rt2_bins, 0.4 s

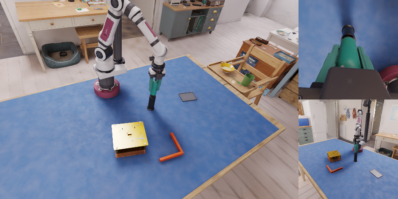R 277 184 166, 0 0 -100, -26 -97 0, 36. Camera 864 -286 812, -57 43 -70, 51 85 11

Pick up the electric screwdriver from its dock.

0 128 128 138 128 128 128 255
